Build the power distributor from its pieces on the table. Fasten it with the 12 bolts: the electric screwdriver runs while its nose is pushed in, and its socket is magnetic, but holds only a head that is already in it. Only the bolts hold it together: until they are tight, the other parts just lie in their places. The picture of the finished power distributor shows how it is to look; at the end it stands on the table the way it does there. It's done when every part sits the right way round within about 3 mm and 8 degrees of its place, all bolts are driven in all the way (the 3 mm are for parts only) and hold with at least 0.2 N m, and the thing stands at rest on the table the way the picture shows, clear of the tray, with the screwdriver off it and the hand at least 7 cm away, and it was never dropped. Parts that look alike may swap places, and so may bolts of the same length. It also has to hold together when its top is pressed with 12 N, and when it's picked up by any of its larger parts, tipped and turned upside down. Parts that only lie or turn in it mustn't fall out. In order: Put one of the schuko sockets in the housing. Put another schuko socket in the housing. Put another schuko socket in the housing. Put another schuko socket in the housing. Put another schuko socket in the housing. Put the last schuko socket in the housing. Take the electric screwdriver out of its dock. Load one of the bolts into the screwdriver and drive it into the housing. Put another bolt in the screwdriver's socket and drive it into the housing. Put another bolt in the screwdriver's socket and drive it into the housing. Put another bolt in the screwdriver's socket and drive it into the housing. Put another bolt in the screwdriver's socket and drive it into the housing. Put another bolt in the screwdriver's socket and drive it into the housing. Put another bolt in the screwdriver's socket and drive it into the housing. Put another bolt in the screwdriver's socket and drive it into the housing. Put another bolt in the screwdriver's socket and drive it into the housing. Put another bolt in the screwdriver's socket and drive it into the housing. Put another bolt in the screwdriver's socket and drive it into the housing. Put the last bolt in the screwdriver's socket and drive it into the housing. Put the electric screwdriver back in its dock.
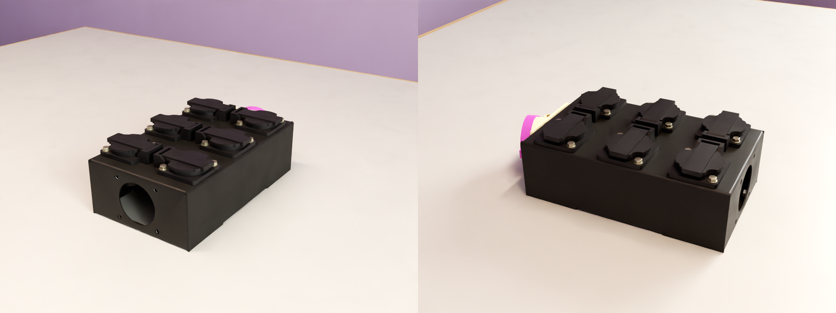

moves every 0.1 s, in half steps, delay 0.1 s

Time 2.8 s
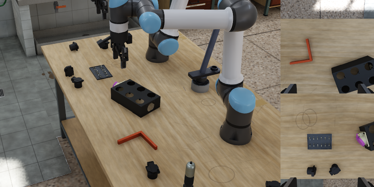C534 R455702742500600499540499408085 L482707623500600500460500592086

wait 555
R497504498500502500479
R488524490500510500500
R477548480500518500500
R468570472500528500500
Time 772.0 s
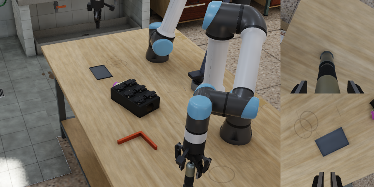C534 R448723758499600499495499400010 L550749504498600499422499562061

L498440499
L498434499
L498438499
L500454500
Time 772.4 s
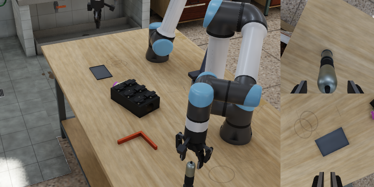C534 R448723758499600499495499400010 L549736504498600498422499562061

L500472500
L501488498
hold
L500500500
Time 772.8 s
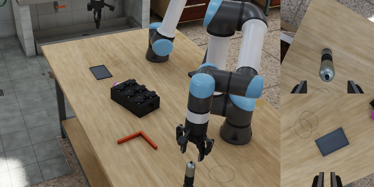C534 R448723758499600499495499400010 L549730504498600499422499562061

hold
hold
hold
hold
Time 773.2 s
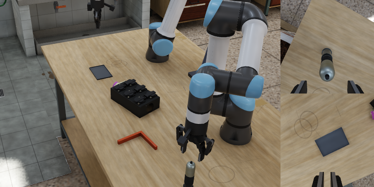C534 R448723758499600499495499400010 L549730504498600499422499562061

hold
hold
hold
hold
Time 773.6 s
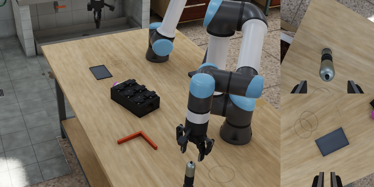C534 R448723758499600499495499400010 L549730504498600499422499562061

done
